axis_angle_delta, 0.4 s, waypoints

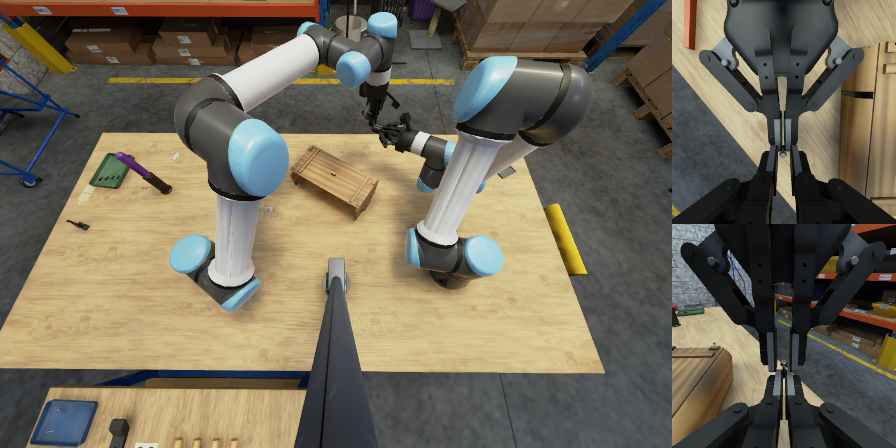R 548 -154 190, 56 81 -16, 82 -57 0, 2. L 563 -131 224, -4 -7 -100, -82 58 -1, 12. Camera -103 0 839, 38 0 -93, 1 -100 0

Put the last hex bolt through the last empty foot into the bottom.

right position: 0.0 0.0 0.0; gripper: 0.0
left position: 0.0 0.0 -0.3; rotation: -0.32 -0.95 0.07 0.1
